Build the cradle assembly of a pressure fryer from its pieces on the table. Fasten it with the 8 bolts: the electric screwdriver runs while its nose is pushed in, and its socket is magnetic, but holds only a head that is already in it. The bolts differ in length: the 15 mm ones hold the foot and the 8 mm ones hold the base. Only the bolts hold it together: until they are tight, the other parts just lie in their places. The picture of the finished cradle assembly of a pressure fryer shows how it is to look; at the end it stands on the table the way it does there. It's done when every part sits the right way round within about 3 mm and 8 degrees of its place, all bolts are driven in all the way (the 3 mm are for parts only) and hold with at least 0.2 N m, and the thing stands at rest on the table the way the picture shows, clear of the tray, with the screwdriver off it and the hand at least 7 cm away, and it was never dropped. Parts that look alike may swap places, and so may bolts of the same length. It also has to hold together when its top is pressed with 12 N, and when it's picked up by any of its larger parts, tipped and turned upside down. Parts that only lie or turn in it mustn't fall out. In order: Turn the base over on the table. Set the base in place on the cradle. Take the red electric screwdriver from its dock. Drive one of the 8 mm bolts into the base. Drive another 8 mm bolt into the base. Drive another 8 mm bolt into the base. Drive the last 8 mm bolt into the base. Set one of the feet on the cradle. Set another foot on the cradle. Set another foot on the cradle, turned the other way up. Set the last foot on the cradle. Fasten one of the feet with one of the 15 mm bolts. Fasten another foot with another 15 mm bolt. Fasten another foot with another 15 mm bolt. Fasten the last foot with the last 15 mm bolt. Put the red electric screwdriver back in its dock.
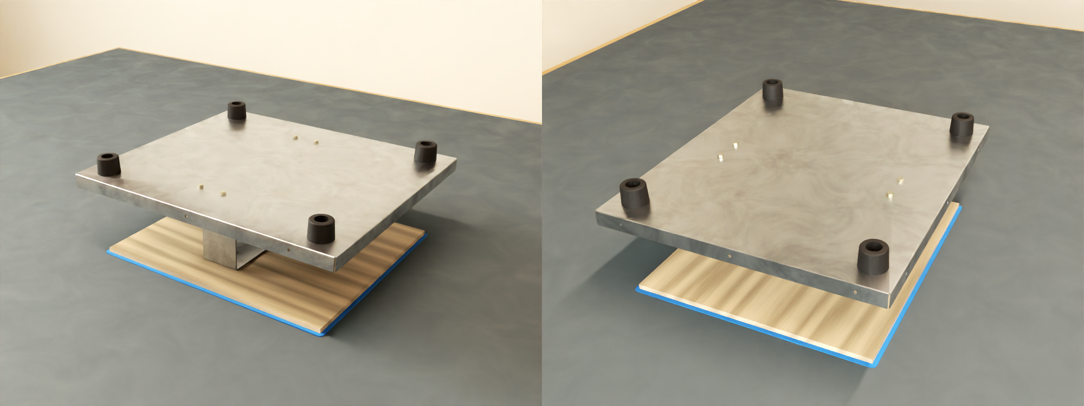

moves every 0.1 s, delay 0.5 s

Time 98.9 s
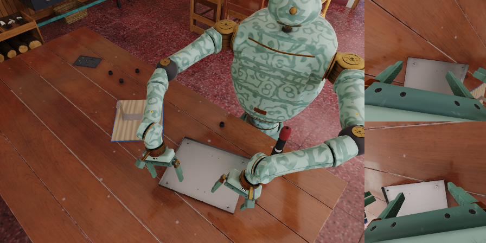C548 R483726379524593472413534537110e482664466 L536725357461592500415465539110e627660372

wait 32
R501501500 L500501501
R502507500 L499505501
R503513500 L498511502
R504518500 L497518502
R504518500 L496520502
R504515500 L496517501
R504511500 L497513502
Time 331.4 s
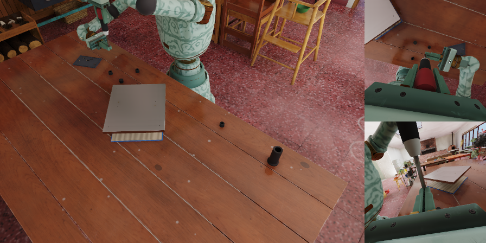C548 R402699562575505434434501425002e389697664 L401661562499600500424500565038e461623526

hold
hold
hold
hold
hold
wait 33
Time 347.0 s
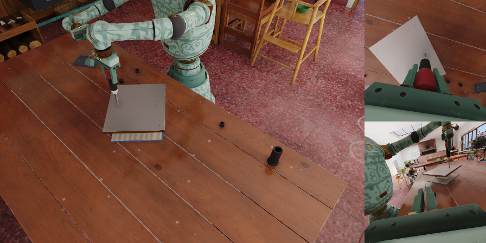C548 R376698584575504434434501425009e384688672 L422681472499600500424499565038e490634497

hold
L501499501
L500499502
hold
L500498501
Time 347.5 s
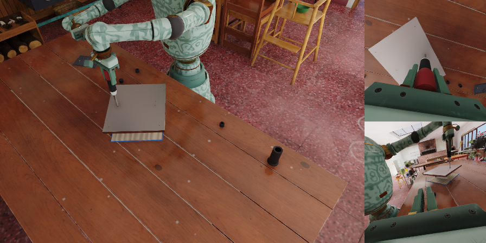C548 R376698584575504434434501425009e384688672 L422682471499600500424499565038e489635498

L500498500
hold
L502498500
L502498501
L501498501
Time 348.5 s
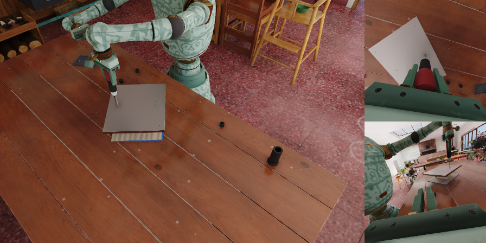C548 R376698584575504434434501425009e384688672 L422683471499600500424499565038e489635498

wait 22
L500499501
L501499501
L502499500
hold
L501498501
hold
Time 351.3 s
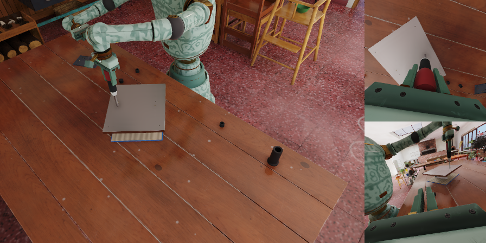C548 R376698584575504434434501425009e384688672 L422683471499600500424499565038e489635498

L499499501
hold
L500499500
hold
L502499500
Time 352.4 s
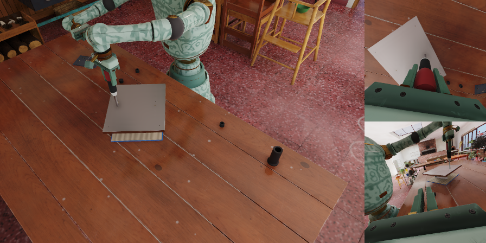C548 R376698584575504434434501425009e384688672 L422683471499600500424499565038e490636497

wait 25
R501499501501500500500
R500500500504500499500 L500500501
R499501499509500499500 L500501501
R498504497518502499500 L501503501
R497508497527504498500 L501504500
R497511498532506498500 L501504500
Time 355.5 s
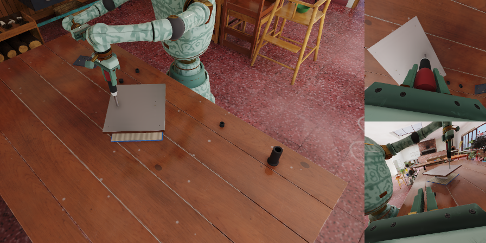C548 R376698584575504434434501425009e384688673 L422683471499600500424499565038e490636497

R497514500535508498500 L501504500
R497514501536511498500 L501504500
R498513502536513499500 L501504500
R498513502535516500500
R497513502534518500500
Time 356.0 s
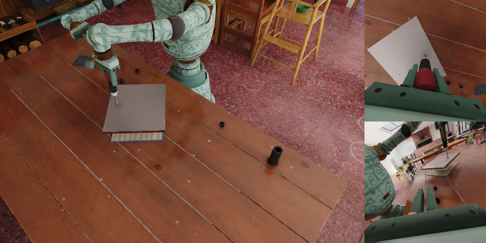C548 R375700583574519435433521429009e382685673 L422684471499600500424499565038e490636497

R496512502533520501500
R496511502532522502500
R496511502530524504500
R496512503528525505506 L500503501
R496512503527526506500
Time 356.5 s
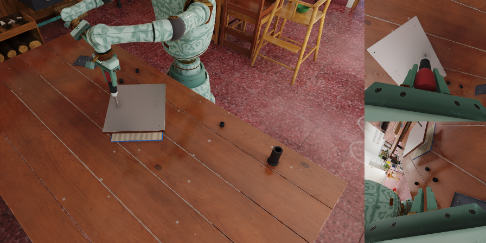C548 R373709583560559447422559478009e378675674 L422684471499600500424499565038e490636497

R496511503525527508500
R496510503523529509500
R496510503522530511500 L501504501
R495510503520530512500
R495509503517529513500 L500503500
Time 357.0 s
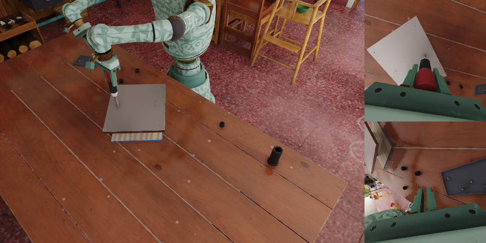C548 R371715585540584464423552537013e377669671 L422684471499600500424499565038e490636497

R497514502512522511500 L500503500
R498520501507513507500
R499527500503506503500
R500530499 L501504500
R500526500 L500504500
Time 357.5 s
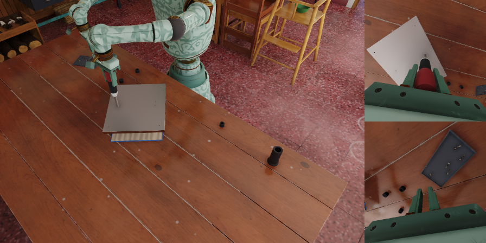C548 R368721587512599489452515586015e376664664 L422685471499600499424500565038e490636497

R501518501
R501509501
hold
R500500500
hold
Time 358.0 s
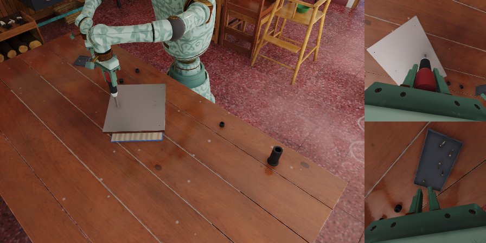C548 R367733587499600500472499596015e377668658 L422685471499600500424500565038e490636497

hold
hold
hold
hold
hold
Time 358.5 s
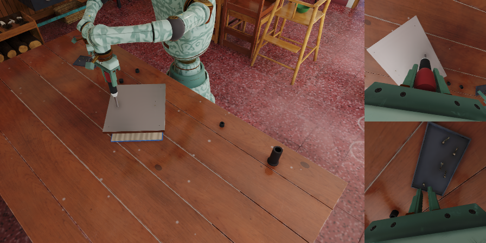C548 R367738587499600500472500596015e377670658 L422685471499600500424500565038e489636497

hold
hold
hold
hold
hold
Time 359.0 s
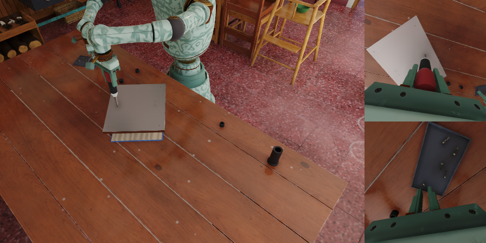C548 R367738587499600500472500596015e377670658 L422685471499600500423499564038e490636497

hold
hold
hold
hold
hold
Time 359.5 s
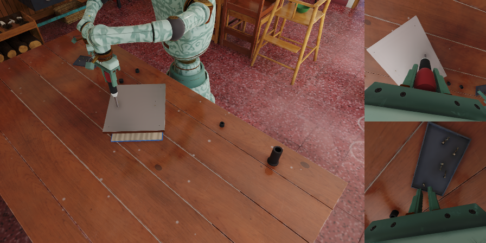C548 R367738587499600500472500596015e377670658 L422685471499600500424500565038e490636497

hold
hold
hold
hold
hold
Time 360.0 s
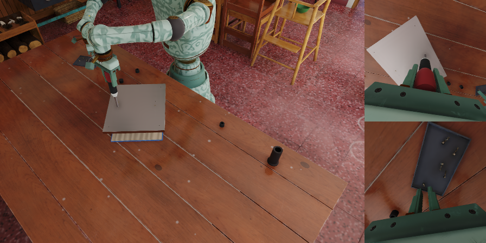C548 R367738587499600500472500596015e377670658 L422685471499600500424500565038e490636497

hold
hold
hold
hold
hold
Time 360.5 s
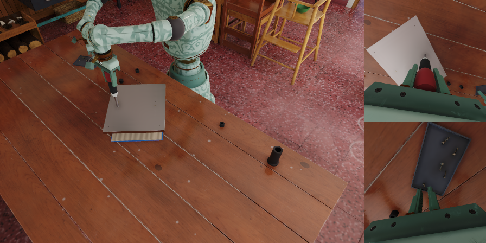C548 R367738587499600500472500596015e377670658 L422685471499600500424500565038e490636497

hold
hold
hold
hold
hold
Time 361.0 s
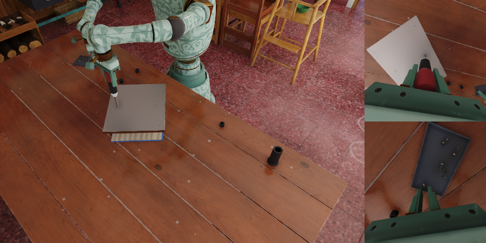C548 R367738587499600500472500596015e377670658 L422685471499600500424500565038e490636497

hold
hold
hold
hold
hold
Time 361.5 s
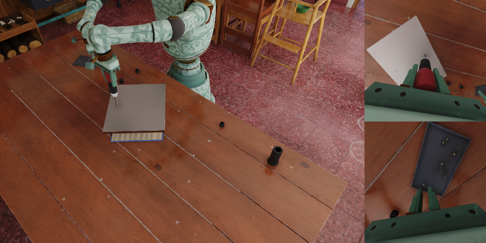C548 R367738587499600500472500596015e377670658 L422685471499600500424500565038e490636497

hold
hold
hold
hold
hold
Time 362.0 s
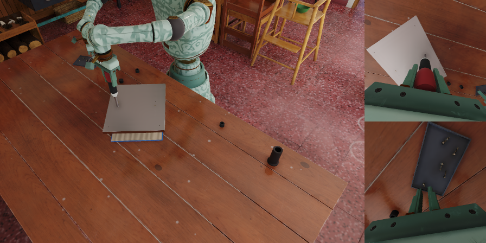C548 R367738587499600500472500596015e377670658 L422685471499600500424500565038e490636497

hold
hold
hold
hold
hold
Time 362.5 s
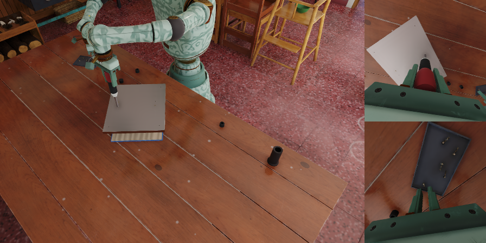C548 R367738587499600500472500596015e377670658 L422685471499600500424500565038e489636497

hold
hold
hold
hold
hold
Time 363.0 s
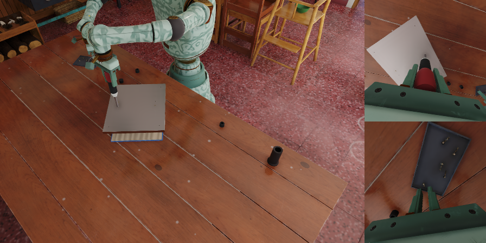C548 R367738587499600500472500596015e377670658 L422685471499600500424500565038e489636497

hold
hold
hold
hold
hold
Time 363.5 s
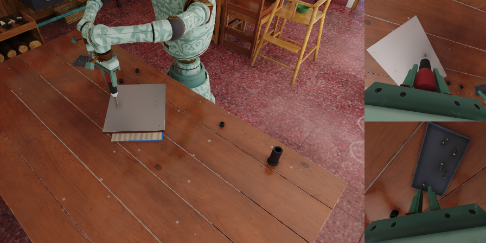C548 R367738587499600500472500596015e377670658 L422685471499600500424500565038e489636497

hold
hold
hold
hold
hold
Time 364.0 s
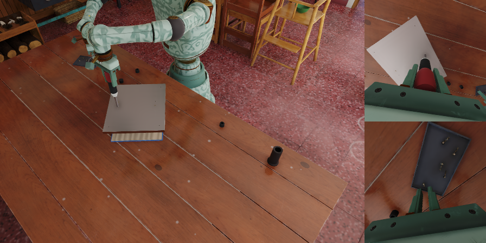C548 R367738587499600500472500596015e377670658 L422685471499600500424500565038e490636497

hold
hold
hold
hold
hold
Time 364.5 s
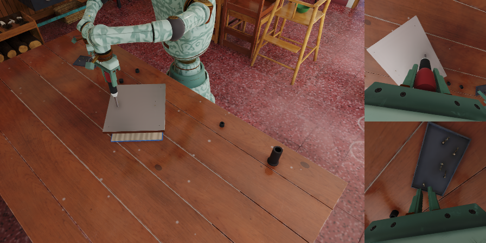C548 R367738587499600500472500596015e377670658 L422685471499600500424500565038e489636497

hold
hold
hold
hold
hold
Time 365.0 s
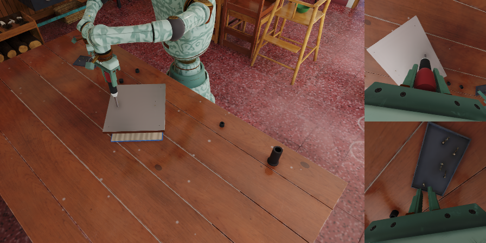C548 R367738587499600500472500596015e377670658 L422685471499600500424500565038e490636497

hold
hold
hold
hold
hold
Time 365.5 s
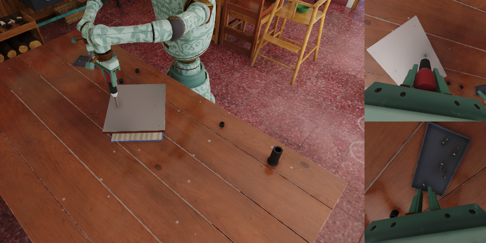C548 R367738587499600500472500596015e377670658 L422685471499600500424500565038e489636497

hold
hold
hold
hold
hold
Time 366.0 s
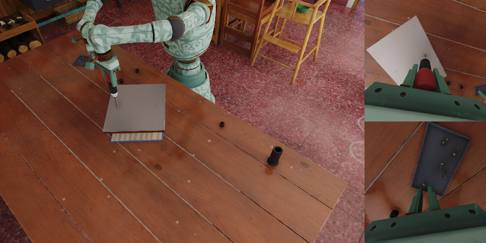C548 R367738587499600500472500596015e377670658 L422685471499600500424500565038e489636497

hold
hold
hold
hold
hold
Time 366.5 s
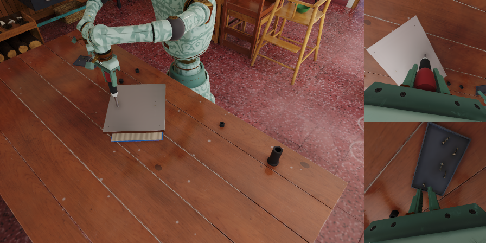C548 R367738587499600500472500596015e377670658 L422685471499600500424500565038e490636497

hold
hold
hold
hold
hold
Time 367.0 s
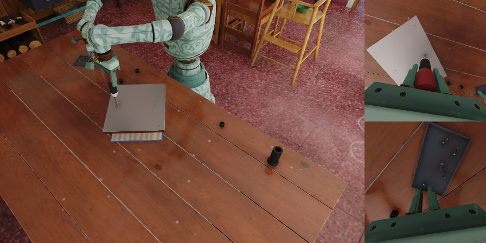C548 R367738587499600500472500596015e377670658 L422685471499600500424500565038e490636497

R499501499 L500501500
R496503498500501500500 L500497500
R494505498500502500500 L500492500
R494506498500503500500 L500486501
R495506498 L500477504
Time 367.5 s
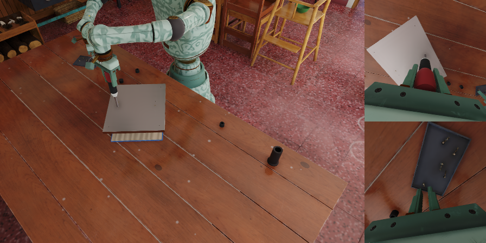C548 R367738587499600500472500596015e377670658 L422685471499600500424500565038e489636497

R497505500 L499471510
R499505500 L497470520e499488504
R500505500 L494472535
R501504500 L493474546
L492472549
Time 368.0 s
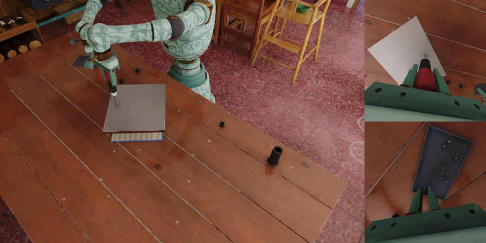C548 R365740586500600500474499597015e378671657 L421682471499600501424499565038e489635498

L492472549
L490474549
R500500500 L489479550
L488485551
L489493551
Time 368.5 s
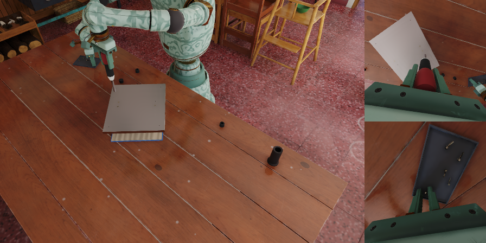C548 R364743586499600500475499597015e378673656 L419669484499600500424499565038e489628500

L489499553
L489502554
L488501555
L487500556
L487499556
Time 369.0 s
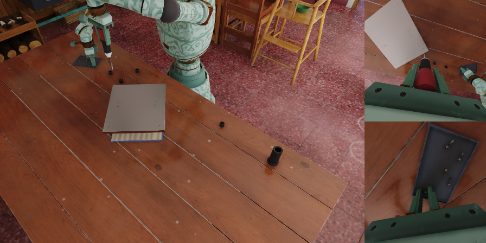C548 R364743586499600500475499597015e378674656 L414657510499600500424499565038e484621506

L488499554
L489500549
L491500540e480504521
Re502501499 L494498528
L497497516
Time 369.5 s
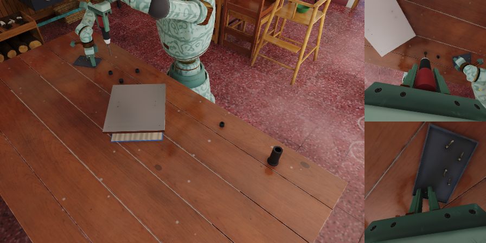C548 R364743586499600500475499597015e378674656 L407658542499600500424499565038e471621517

L499499506
hold
hold
hold
hold
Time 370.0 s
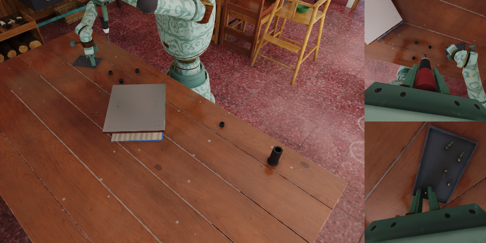C548 R364742586499600500475500597015e379673656 L402658562499600500424499565038e462622526

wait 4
R500500501
R500500502500500500497
hold
R501500501500500500497
R501500501500500500497
R501500500
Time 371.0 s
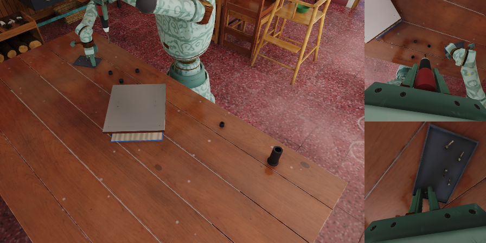C548 R364743586499600500475499597015e378674656 L402658563499600500424499565038e462622527

R501500500500500500497
hold
hold
hold
hold
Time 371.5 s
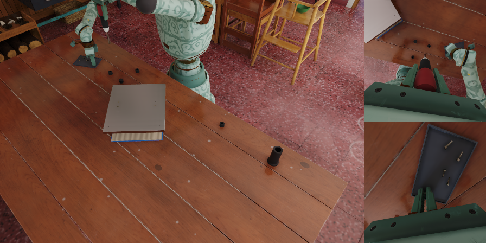C548 R364743586499600500475499597007e378674656 L402658563499600500424499565038e462622527

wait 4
R500499500
R500495500
R498492501
R492493503
R488497503
R489501503
R494503502
R498504501
R500504500500500500509
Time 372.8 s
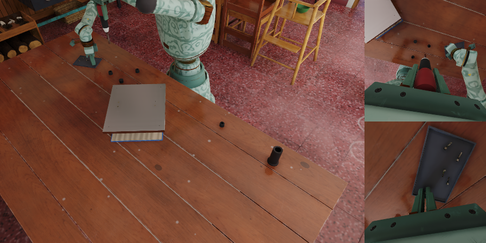C548 R364741586499600500475499597006e378673656 L402658563499600500424499565038e462622527

hold
hold
hold
hold
hold
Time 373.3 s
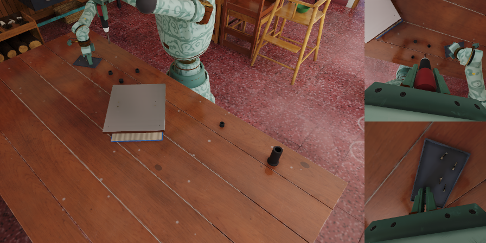C548 R359742587500600500475499597009e378673656 L402658563499600500424499565038e462622527

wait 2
R501498501
R500494500
R501491500500500500497
R506490502
R510491503500500500497
R512493503
R511496502
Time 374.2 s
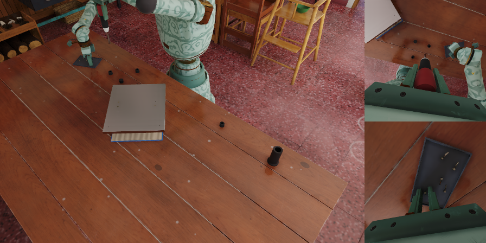C548 R359742587500600501475499597015e378673656 L402658563499600500424499565038e462622527

hold
R502499501
hold
hold
hold
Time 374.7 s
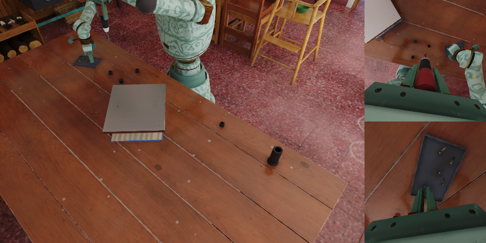C548 R363738588500600500475500597008e377671658 L402658563499600500424499565038e462622527

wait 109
R500501500
R498505500
R497508500
R498508500
R500507500
R501506500
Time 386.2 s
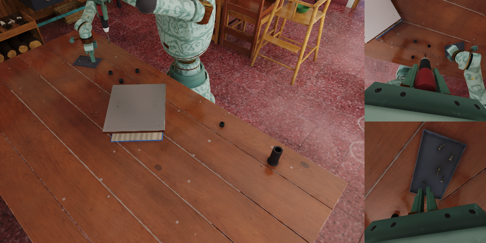C548 R364738588500600501475499597008e377671659 L402658563499600500424499565038e462622527

R501504500
hold
hold
hold
hold
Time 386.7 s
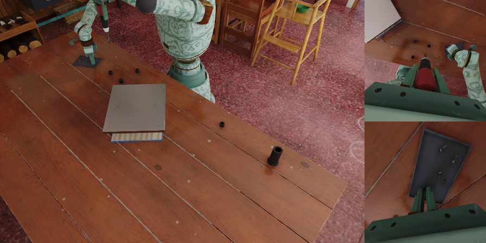C548 R363742588500600501475499597008e378673658 L402658563499600500424499565038e462622527

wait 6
R501500500500500500497
hold
R500500500
hold
hold
hold
hold
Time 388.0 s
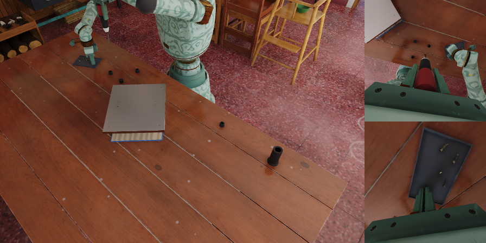C548 R363743588500600501475499597002e378673658 L402658563499600500424499565038e462622527

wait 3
R501498500
R501493500
R502487499499498499500
R504484498496491496500
R506483496492483493500
R507480494487475490500
R509478492484470488500
R511476492481469489500
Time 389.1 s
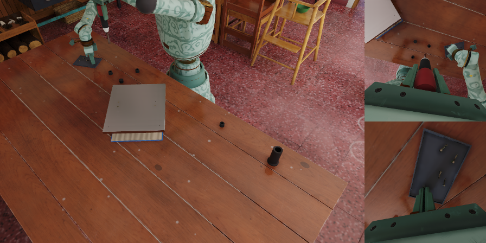C548 R363741588500600500474499597002e378673658 L402658563499600500424499565038e462622527

R512474492478469491500
R512474493477469492500
R511474494475470494500
R511474495474472495500
R511474495472474496500
